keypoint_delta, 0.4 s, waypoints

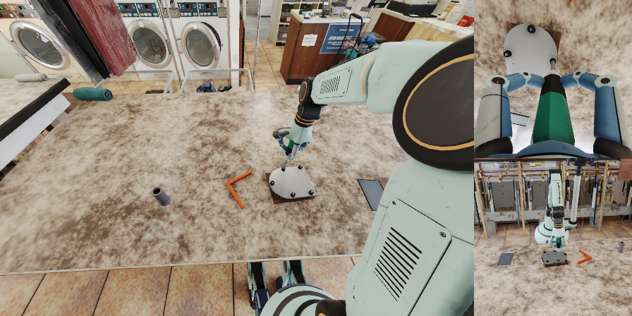R 212 481 408, -3 100 -2, 23 3 97, 29, tips 0 -23 132, 19 9 132, -19 12 131. Base. Camera 639, 0 78 62, 100 0 0

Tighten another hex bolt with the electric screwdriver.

R501516501501500513495499485t500518489i474486478m524486480 B500500500
